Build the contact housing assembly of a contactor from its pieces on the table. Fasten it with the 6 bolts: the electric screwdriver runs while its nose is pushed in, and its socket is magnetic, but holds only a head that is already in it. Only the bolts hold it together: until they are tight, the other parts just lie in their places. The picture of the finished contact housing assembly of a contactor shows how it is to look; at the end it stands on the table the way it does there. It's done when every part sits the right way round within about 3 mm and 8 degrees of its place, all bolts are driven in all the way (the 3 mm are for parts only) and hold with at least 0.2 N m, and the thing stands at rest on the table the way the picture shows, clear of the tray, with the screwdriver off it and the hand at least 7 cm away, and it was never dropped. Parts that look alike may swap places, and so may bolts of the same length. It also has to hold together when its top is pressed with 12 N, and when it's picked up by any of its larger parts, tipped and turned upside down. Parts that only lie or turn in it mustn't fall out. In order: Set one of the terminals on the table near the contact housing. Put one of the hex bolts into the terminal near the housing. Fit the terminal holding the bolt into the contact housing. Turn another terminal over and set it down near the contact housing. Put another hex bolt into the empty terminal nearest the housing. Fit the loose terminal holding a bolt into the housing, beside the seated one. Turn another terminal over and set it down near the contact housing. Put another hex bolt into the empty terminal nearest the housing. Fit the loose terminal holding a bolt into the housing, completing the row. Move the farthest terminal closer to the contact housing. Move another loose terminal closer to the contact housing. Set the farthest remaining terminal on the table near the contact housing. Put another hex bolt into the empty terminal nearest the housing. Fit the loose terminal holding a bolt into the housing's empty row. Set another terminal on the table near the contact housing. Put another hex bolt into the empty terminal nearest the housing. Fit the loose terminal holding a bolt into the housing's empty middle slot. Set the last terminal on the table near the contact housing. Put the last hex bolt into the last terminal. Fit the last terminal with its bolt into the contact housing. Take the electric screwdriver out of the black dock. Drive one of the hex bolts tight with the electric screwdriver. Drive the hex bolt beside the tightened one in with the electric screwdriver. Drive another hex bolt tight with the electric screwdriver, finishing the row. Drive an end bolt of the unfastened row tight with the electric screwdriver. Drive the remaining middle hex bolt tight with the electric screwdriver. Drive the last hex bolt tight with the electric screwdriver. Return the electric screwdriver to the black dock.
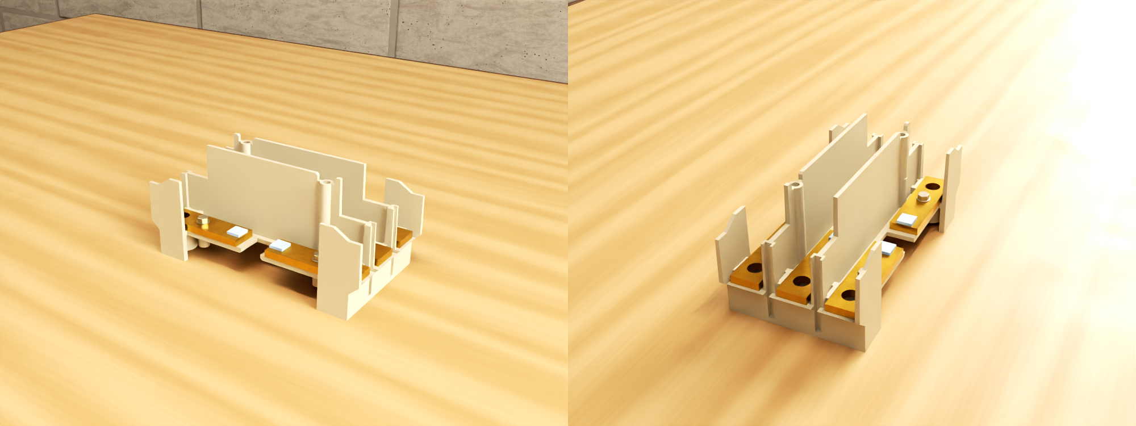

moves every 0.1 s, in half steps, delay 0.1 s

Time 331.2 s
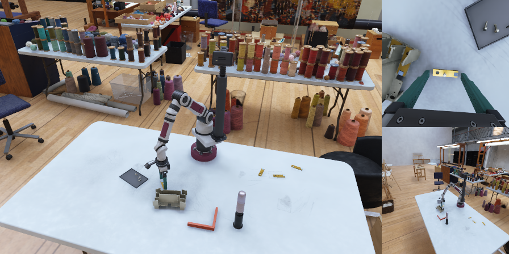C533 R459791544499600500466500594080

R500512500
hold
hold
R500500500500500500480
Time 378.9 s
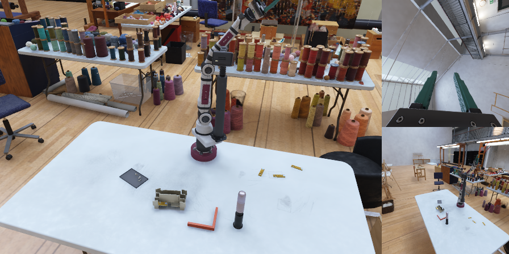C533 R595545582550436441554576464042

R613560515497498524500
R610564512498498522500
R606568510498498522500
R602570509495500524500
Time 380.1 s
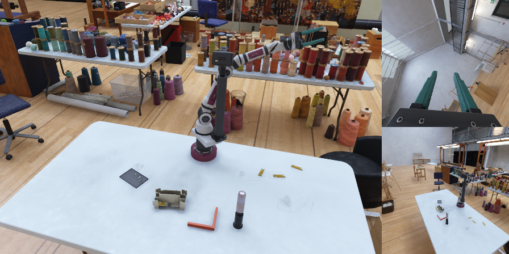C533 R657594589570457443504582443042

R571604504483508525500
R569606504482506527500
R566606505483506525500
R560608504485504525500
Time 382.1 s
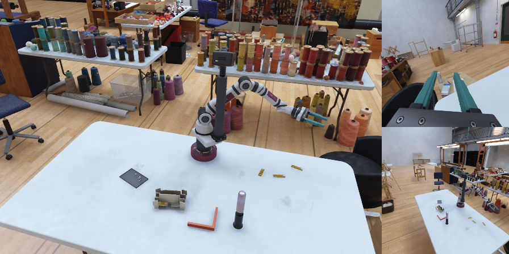C533 R686715587584511446446534423042

R467620491496500528500
R461620492498500528500
R455618493498500528500
R450614494498500530500
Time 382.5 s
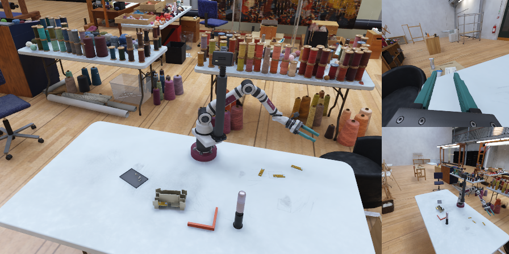C533 R678743585579528446440519422042

R446610493496500530500
R444606493498500528500
R448600495499500524500
R456594497500500520500
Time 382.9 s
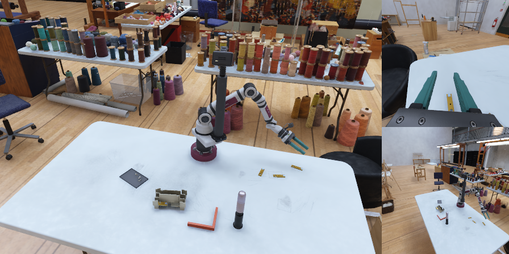C533 R668763584574540446438507422042

R472582498499500514500
R486566499
R494554501
R498542502
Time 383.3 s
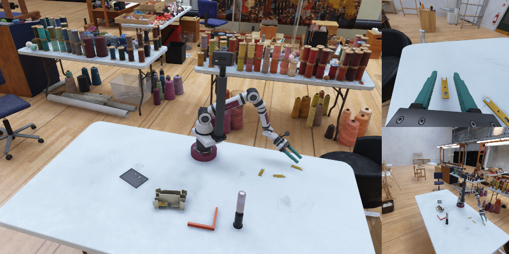C533 R663780583570545445438502422042

R500526500
R500512500
R500504500
hold
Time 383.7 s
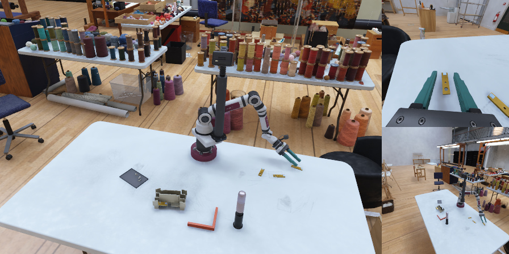C533 R663784583570545445438502422042

hold
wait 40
R500504500
R498508500500498502500
R496518499502498502500
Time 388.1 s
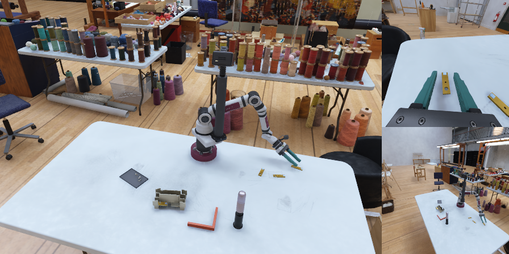C533 R663784583571546446438501421042

R494526501502498502500
R494526501
R496520499
R500512500
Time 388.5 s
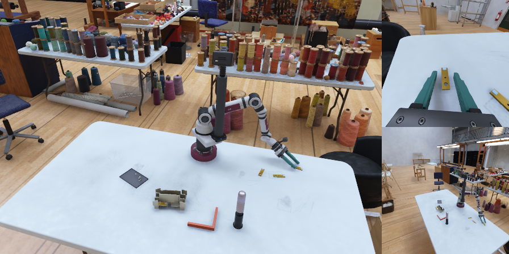C533 R662789583571547447439501421042

R500506500
R500502500
hold
R500500500502500500471
hold
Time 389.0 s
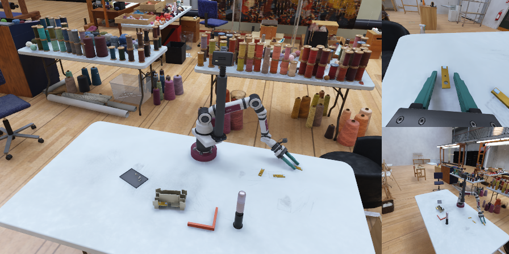C533 R662790583571547447439501421042

hold
hold
hold
hold
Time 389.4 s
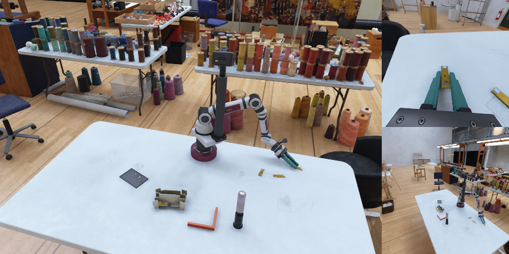C533 R662790583570547447439502421019

hold
R500500500500500500492
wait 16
R500498500
R500492500
R494478499500502500500
R484464497502506500500
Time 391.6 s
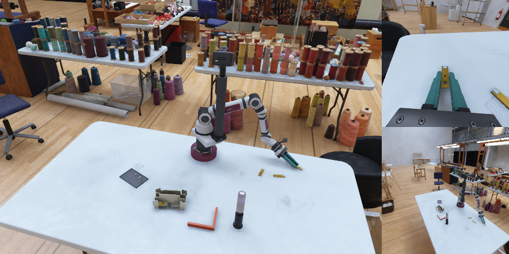C533 R661789583570547447439502421018

R459458490504514501500
R430460482507522504500
R405468474507530504500
R392478470507536504500
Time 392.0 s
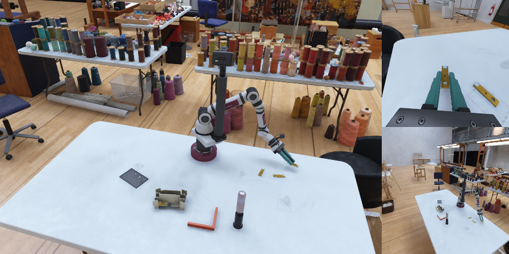C533 R651781581564550442431504428018

R384486468505538503500
R380492467505538503500
R378496469503540505500
R380498469499540504500
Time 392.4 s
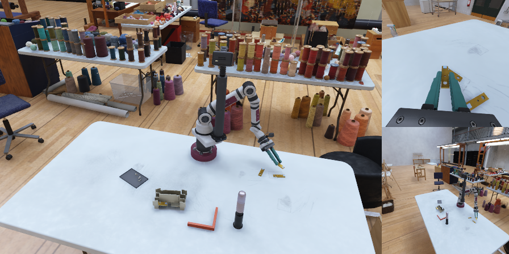C533 R624778574545555429414506450018

R380500469497540504500
R382504469495540503500
R382510469493538503500
R382516469491538502500
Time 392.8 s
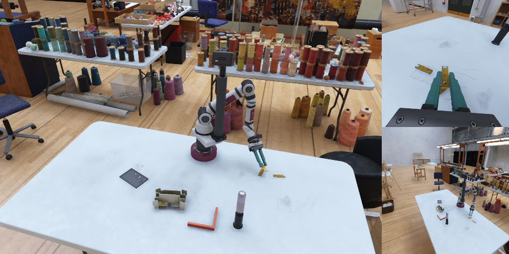C533 R603778568527554420404504471018

R392522472489534502500
R403528476489530504500
R430534484491522502500
R457538493496514501500
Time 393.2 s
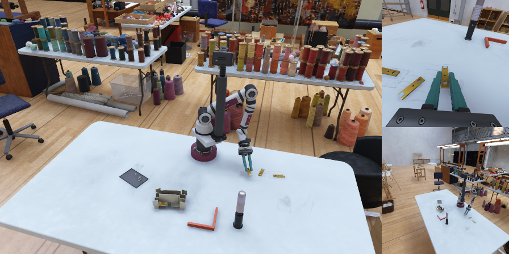C533 R581783563508548413400502492018

R480532498
R494524499
R500514500500500500500
R500508500
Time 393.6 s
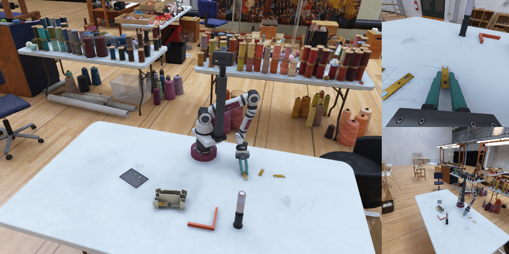C533 R578789562504547412400502496018

hold
hold
R500500500
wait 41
R500500500500500500524
hold
hold
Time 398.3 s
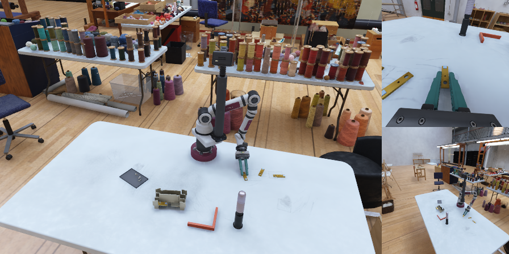C533 R578790562504547412400502496018

hold
hold
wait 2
R500498500
R500494500
